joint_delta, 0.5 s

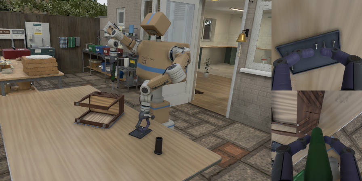R joints 127 17 -109 113 -70 29 -41, 340 -151 323, 0 -1 -100, -70 -71 1, 23, tips 0 -19 145, 0 20 146. L joints 75 39 -112 96 -57 -21 -26, 364 293 22, 10 2 -99, 98 15 10, 10, tips 0 14 130, 0 -13 130. Torso joints 553. Base. Camera 1124 1257 654, -56 -78 -28, -82 57 4

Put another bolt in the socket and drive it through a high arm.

R499506495498499498489485t500528486i500459477 L500500500500500500501499t500500500i500500500 B500500500
